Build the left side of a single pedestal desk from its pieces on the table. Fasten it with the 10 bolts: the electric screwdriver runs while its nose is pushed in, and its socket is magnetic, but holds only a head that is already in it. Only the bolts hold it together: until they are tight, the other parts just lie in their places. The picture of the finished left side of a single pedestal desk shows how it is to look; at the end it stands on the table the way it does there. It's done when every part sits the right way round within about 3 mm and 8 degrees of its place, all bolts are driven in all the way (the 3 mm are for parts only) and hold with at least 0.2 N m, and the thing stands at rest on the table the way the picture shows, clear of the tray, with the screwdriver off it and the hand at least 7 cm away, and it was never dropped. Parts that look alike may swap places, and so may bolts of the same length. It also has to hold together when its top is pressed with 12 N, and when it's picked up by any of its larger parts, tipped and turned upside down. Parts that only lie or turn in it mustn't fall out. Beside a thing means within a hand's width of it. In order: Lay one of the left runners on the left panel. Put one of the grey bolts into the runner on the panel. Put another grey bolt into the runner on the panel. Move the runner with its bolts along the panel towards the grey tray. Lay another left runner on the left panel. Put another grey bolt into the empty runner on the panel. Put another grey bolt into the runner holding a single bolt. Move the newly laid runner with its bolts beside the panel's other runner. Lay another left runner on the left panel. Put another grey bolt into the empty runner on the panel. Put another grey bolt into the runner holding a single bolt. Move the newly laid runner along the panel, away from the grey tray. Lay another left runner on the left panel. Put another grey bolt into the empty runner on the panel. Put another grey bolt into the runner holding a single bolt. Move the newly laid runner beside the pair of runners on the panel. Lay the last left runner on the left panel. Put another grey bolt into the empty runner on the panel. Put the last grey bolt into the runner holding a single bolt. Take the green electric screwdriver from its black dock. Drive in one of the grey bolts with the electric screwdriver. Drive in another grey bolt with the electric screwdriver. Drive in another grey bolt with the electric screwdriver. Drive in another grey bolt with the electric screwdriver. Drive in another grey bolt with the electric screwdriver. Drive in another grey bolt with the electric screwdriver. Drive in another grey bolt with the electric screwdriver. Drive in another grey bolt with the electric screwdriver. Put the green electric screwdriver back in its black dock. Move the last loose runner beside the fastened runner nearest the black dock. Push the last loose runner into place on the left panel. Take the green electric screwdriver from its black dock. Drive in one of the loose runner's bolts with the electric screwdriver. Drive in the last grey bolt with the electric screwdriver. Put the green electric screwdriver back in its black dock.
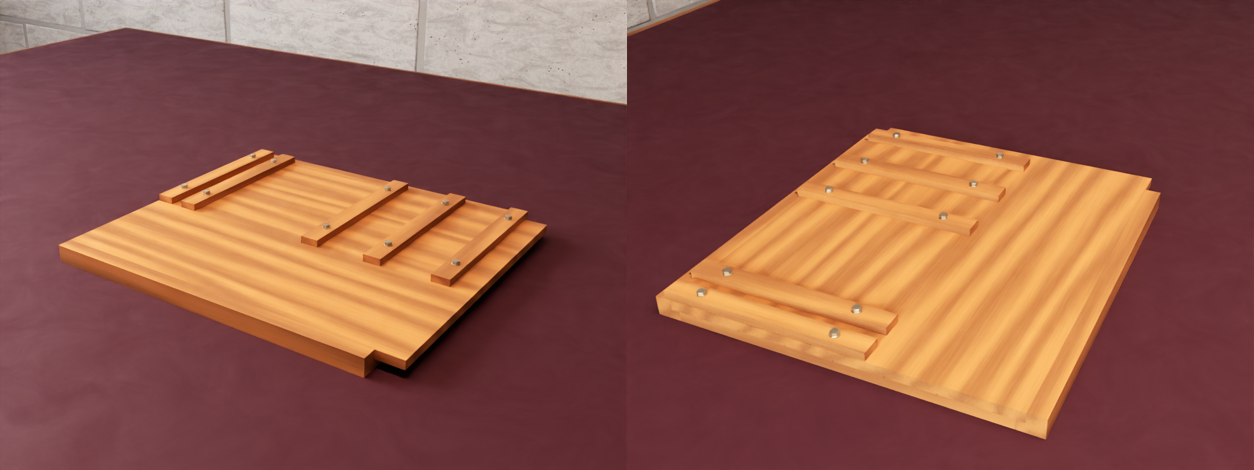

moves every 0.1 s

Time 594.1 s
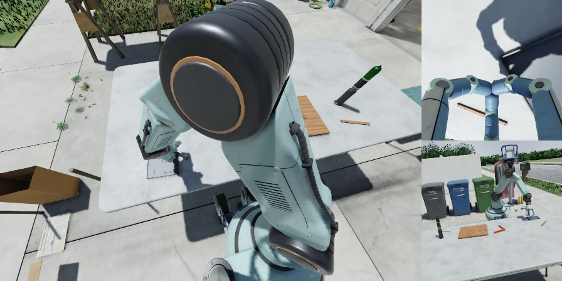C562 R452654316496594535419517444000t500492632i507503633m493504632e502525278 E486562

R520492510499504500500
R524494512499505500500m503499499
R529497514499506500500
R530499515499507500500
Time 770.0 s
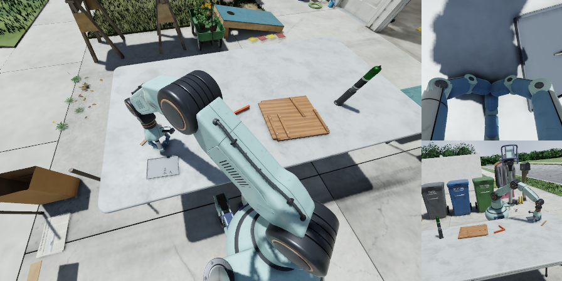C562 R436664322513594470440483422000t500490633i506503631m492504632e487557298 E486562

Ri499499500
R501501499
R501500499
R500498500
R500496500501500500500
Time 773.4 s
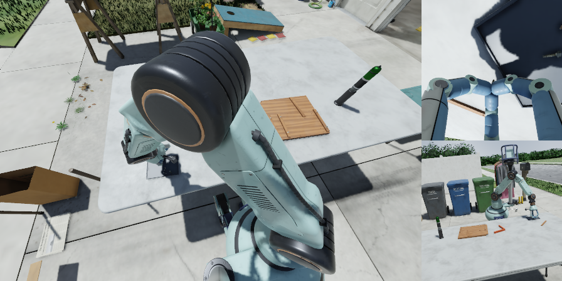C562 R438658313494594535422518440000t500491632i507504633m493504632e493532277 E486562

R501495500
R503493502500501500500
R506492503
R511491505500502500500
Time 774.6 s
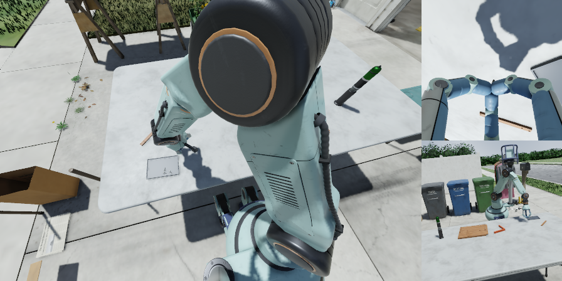C562 R462651325499594533414516451000t500491632i507504633m493504632e509523280 E486562

R529500514500505500500
R530500514500504499500
R530499514500504499500
R530499514500505500500
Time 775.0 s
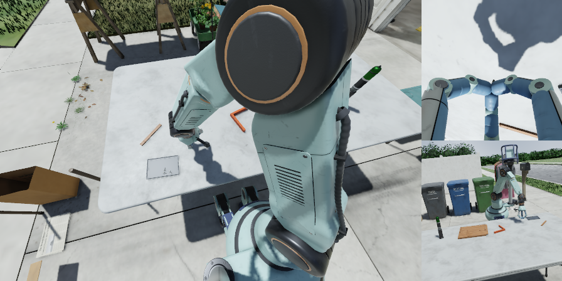C562 R476651331501594533411516457000t500491632i507504633m493504632e515521282 E486562

R530500514499505500500
R529500515499505500500
R529499515500505499500
R529499514500504499500
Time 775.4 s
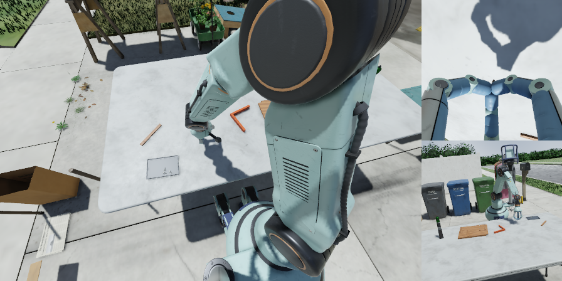C562 R489651338504595532408516464000t500491632i507504633m493504632e521520284 E486562

R529499514500504500500
R530499514500505500500t500503499
R530500514500505499500
R529500514500505499500
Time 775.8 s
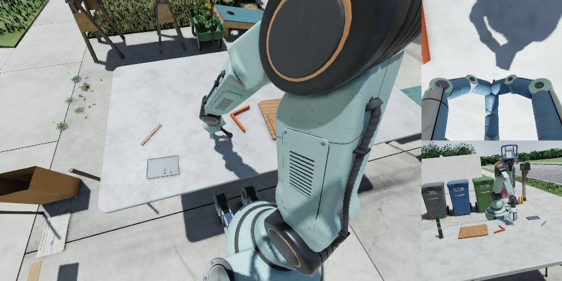C562 R502651344506595531406516470000t500492632i507504633m494504632e526519286 E486562

R529499514500505500500
R530499514500504500500
R529499514500504499500
R530499515500505499500i495497496
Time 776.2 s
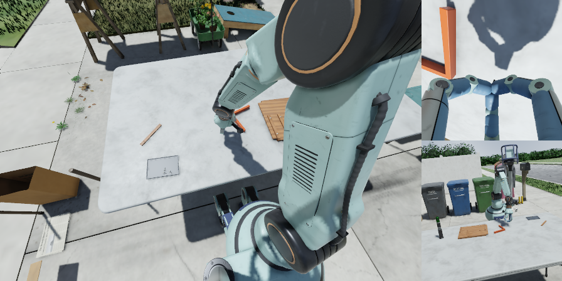C562 R516651350508595530404516476000t500492632i507504633m494504632e531519288 E486562

R529499515500505500500
R529499514500505500500
R530499514500505499500
R530499515501505499500
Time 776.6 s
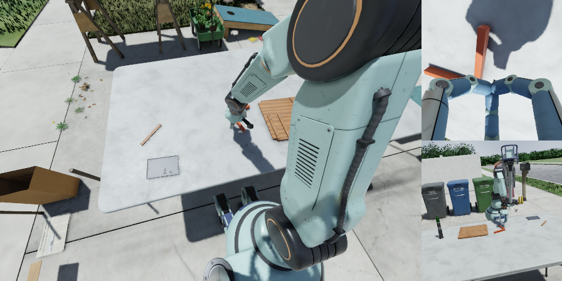C562 R529650357510595529403516484000t500492632i507504633m494504632e535519290 E486562

R530499515501504499500
R530499515500504500500
R529499514500505500500
R529499515500505499500
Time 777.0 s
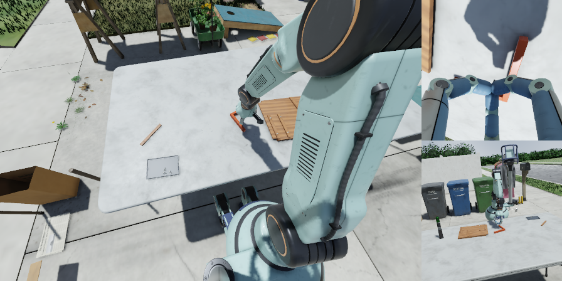C562 R542650363512595529402516491000t500492632i507504633m494504632e539521293 E486562

R529499515500505499500
R530499515501505500500
R530499514501504500500m504498497
R530499514500504499500
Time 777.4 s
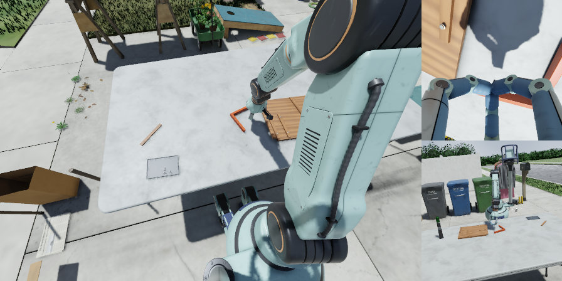C562 R555650370515595528401516497000t500492632i507504633m494504632e544523296 E486562

R530499514500505499500
R530499514501505499500
R530500514501505499500
R530499514500505500500
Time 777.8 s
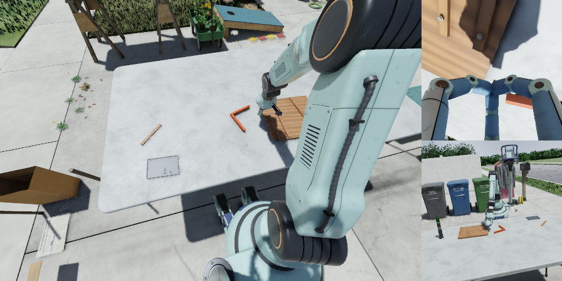C562 R569650376517595527402517505000t500492632i507504633m494504632e549526300 E486562

R530498514500504500500
R529499514501504499500
R529499514501505499500
R529500514501505499500m503497497
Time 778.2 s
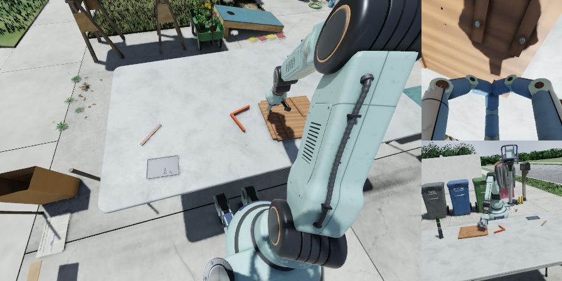C562 R582649382520594527402517512000t500492632i507504633m494504632e554529304 E486562

R530499515501505499500
R529499514500504500500
R529499514501504500500
R529500514501505499500
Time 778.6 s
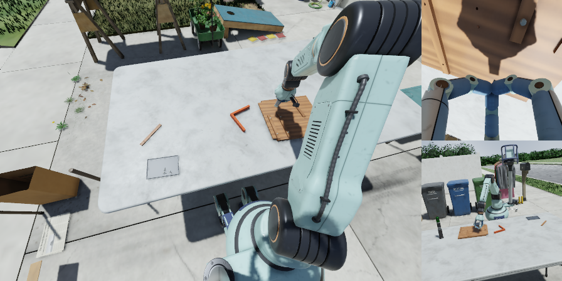C562 R595649388522594526403517519000t500492632i507504633m494504632e560534308 E486562

R530500514501505499500
R530499514501504499500
R530499514501504499500
R528501514501504500500i495498495
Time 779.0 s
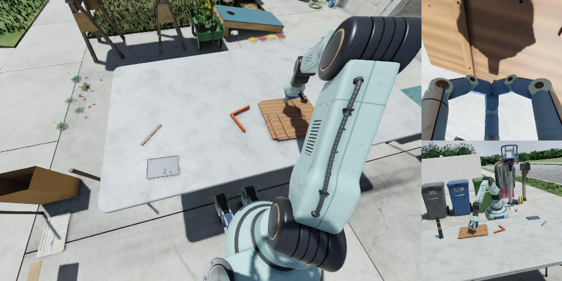C562 R608649394524594525405518525000t500492632i507504633m494504632e566540312 E486562

R527502513501504500500
R523503512501504499500
R520505509501503499500
R514506507501502499500
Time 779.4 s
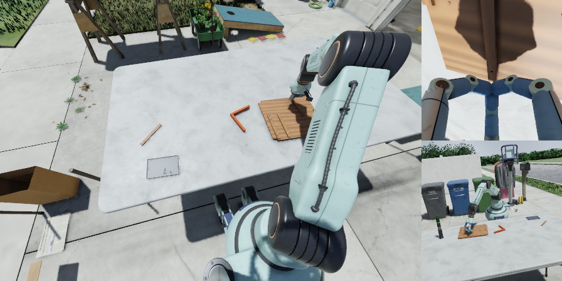C562 R618651399526593525406518530000t500492632i507504633m493504632e571547315 E486562

R509506505m504498498
R505506502500501500500
R502505501
Rt500502499
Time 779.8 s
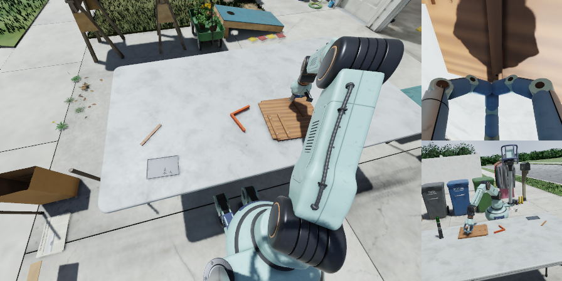C562 R620653400526593524407518531000t500492632i507504633m494504632e573550317 E486562

R499501500
hold
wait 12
R501501500i494497495
R502504500
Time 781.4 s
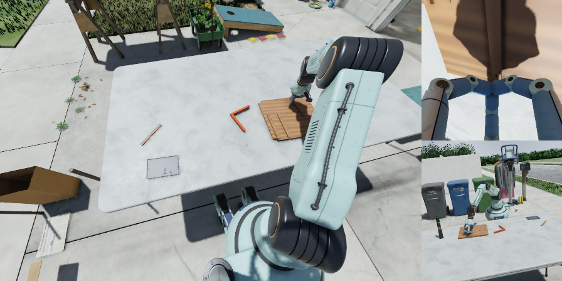C562 R620653400526593524407518531000t500492632i507504633m494504632e573550317 E486562

R502505500
R501504500
R500502500
hold
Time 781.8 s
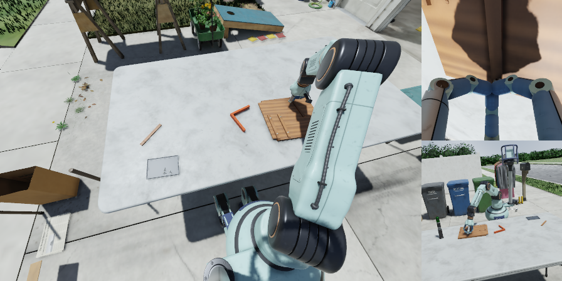C562 R620655400526593524407518531000t500492632i507504633m494504632e573551318 E486562

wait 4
Rm504499498
R500501500
hold
Rm503498498
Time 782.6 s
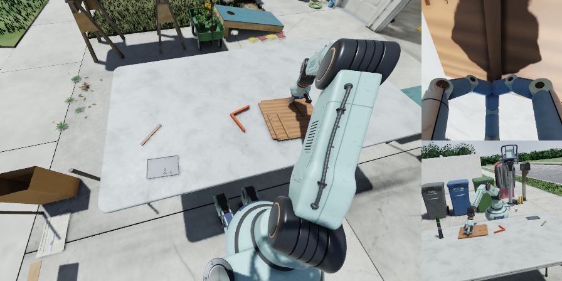C562 R620655400526593524407518531000t500492632i507504633m494504632e573551318 E486562

hold
hold
R500501500
R500502500
R500502500
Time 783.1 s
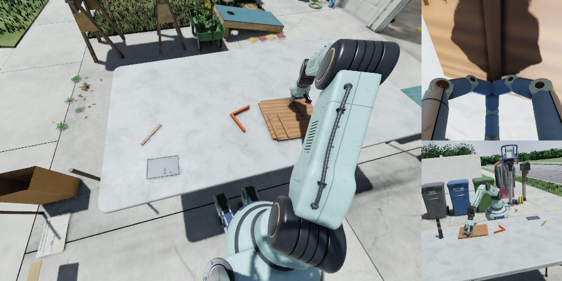C562 R620656400526593524407518531000t500492632i507504633m494504632e573551318 E486562

R500502500
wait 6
Ri493497495
hold
hold
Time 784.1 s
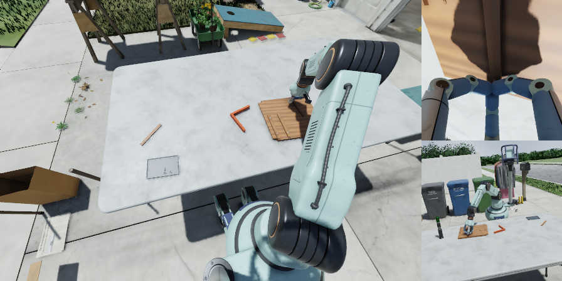C562 R620656400526593524407518531000t500492632i506504633m494504632e573551318 E486562

R500500500
R500499500
R500498500
R500498501
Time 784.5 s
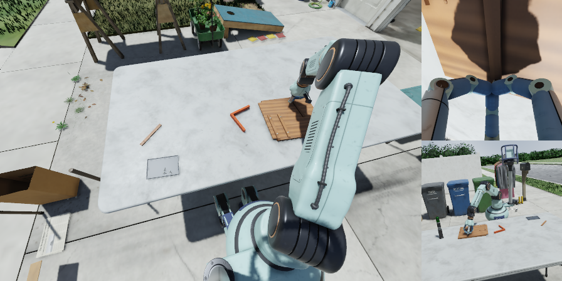C562 R620655400526593524407518531000t500492632i506504633m494504632e573551318 E486562

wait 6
Ri493497494
hold
hold
Rt500501499
hold
hold
R500501500
R500502500m502498498
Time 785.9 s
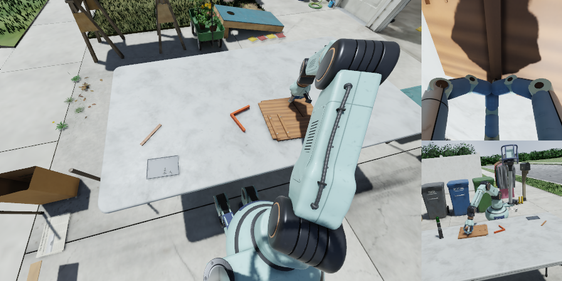C562 R620655400526593524407518531000t500492632i506504633m494504632e573551318 E486562

R500502500
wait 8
Ri494497494
hold
R500501500m503498499
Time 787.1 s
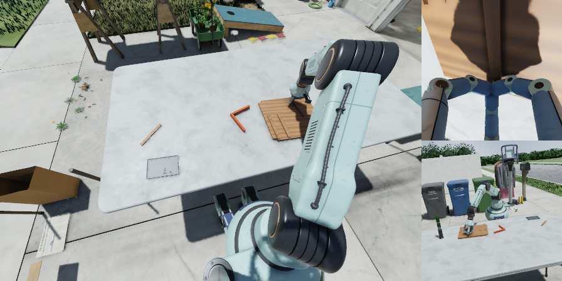C562 R620656400526593524407518531000t500492632i506504633m493504632e573551318 E486562

hold
R500501500
hold
hold
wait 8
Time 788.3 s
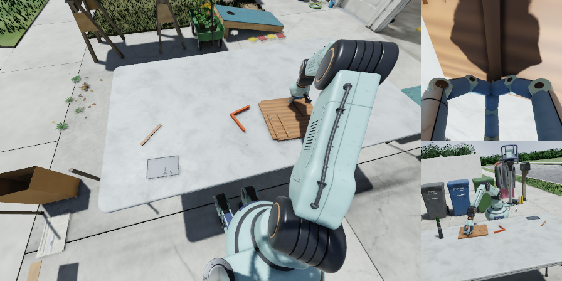C562 R620656400526593524407518531000t500491632i506504633m493504632e573552318 E486562

R500499500
R500497500
hold
R500499499
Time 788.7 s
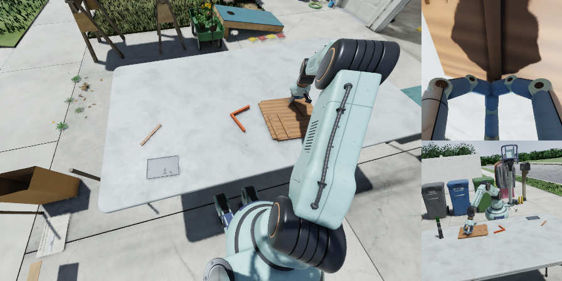C562 R620655400526593524407518531000t500491632i506504633m493504632e573551318 E486562

hold
hold
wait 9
R500501500
R500502500
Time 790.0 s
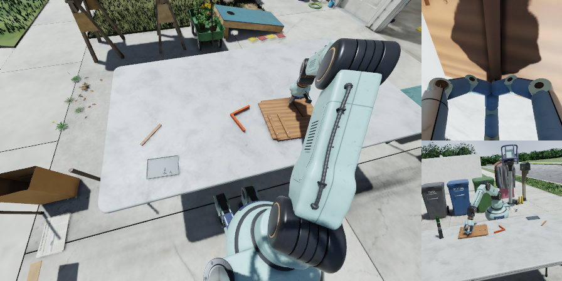C562 R620655400526593524407518531000t500491632i506504633m493504632e573551318 E486562

R500502500
R500502500
hold
Rt500502500
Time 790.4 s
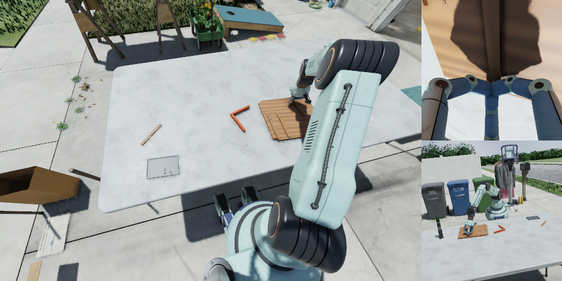C562 R620656400526593524407518531000t500491632i506504633m493504632e573551318 E486562

hold
hold
Ri494496494
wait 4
R500500500
R500499500
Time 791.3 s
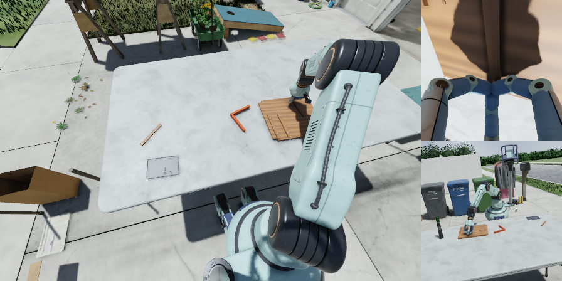C562 R620656400526593524407518531000t500491632i506504633m493504632e573551318 E486562

R501498500
R501498501m502498498
R501499501
hold
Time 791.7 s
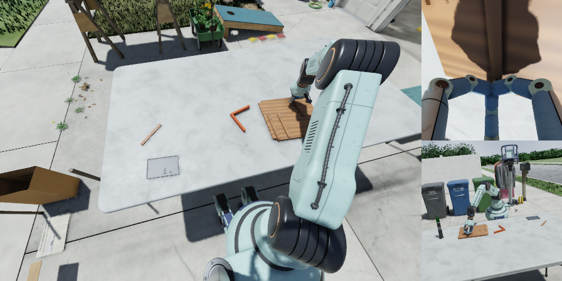C562 R620655400526593524407518531000t500492632i506504633m493504632e573551318 E486562

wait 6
Rm502498499
Ri495496494
hold
hold
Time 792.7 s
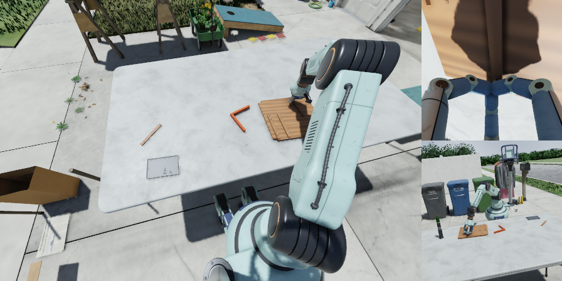C562 R620655400526593524407518531000t500491632i506504633m493504632e573551318 E486562

R500501500
R500502500
R500503500
hold
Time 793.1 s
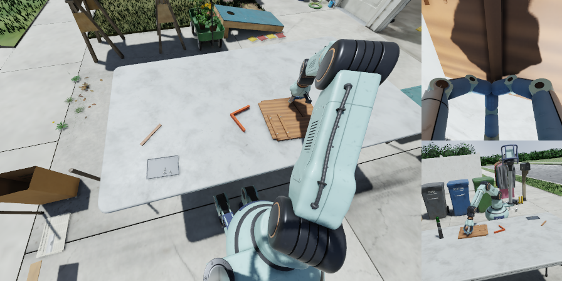C562 R620656400526593524407518531000t500491632i506504633m493504632e573551318 E486562

R500501500t500502499
hold
hold
hold
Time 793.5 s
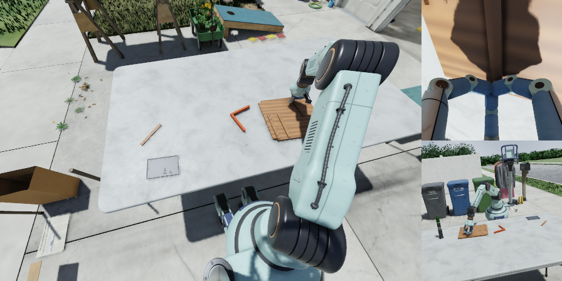C562 R620656400526593524407518531000t500491632i506504633m493504632e573552318 E486562

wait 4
Ri495495495
hold
R500500500
R500498500
R499493500
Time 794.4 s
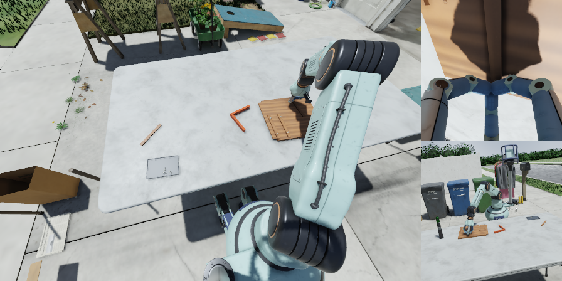C562 R620656400526593524407518531000t500491632i506503633m493503632e573551318 E486562

R494485497499499500500
R484482493498498500500m503499499
R469489487496496500500
R457497483495494500500
